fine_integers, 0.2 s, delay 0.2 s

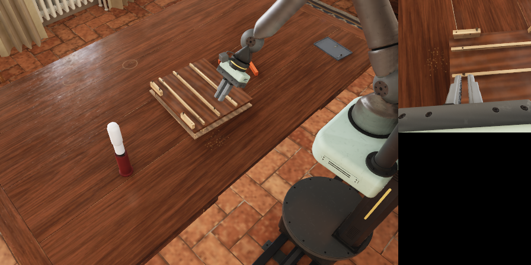R 475 285 106, 8 56 -83, 99 -11 2, 11. Base. Camera -113 934 963, 47 -43 -77, -68 -73 0
47517,28549,10556,-19981,-18006,-6325,1088,0,0,0

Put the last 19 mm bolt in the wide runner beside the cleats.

47457,28313,11899,-19963,-18002,-6311,1088,-1,19,0
